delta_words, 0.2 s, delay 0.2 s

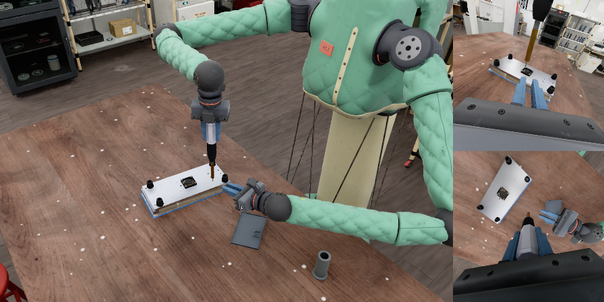R -48 718 982, 0 100 0, 99 0 -13, 29. L 5 913 953, -74 22 63, 64 -3 76, 12. Base. Camera 1061, 0 62 78, 100 0 0

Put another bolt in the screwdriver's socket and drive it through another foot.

R left 80 down 17 away 31 tipaway 0 close 10 L right 41 down 31 near 28 tipnear 12 ccw 3 tipright 24 B500500500
